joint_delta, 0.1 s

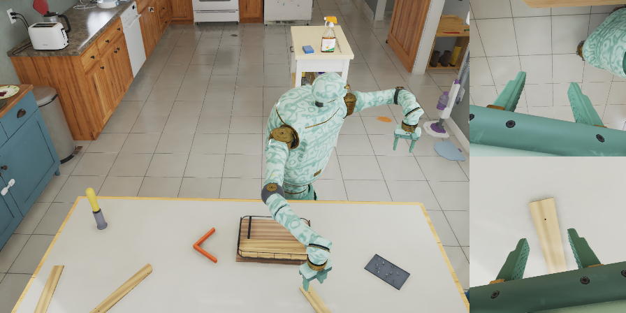R joints 91 56 -73 49 116 -110 42, 579 -553 78, -1 1 -100, 24 97 0, 57. L joints 98 68 -71 124 142 -128 -138, 430 302 182, 0 0 -100, -87 -49 -1, 62. Torso joints 213. Base. Camera 1038 -1283 1305, -61 51 -60, 66 75 -4

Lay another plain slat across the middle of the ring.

R481483503471474539477500
